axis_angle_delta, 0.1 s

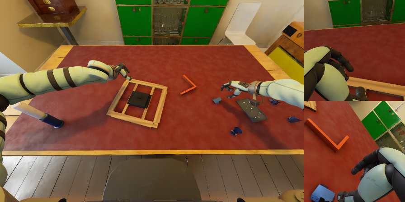R 515 -411 91, 15 9 -98, 87 46 18, 24, tips 13 14 104, 13 64 105, 5 36 62. L 597 116 147, 19 -61 -77, -94 -33 3, 20, tips 14 -16 90, 14 -62 91, 5 -37 62. Base. Head 0 46. Camera 169 -1 539, 55 0 -84, 0 -100 0

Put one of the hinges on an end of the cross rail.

right position: -0.3 -1.0 -2.8; rotation: -0.63 -0.66 0.40 0.9; thumb: 0.0 0.0 0.0; index: 0.0 0.0 0.0; middle: 0.0 0.0 0.0
left position: 0.0 0.0 -0.1; gripper: 2.0; thumb: 0.0 0.0 0.0; index: 0.0 0.0 0.0; middle: 0.0 0.0 0.0
base: 0.0 0.0 0.0
head: -0.1 0.0
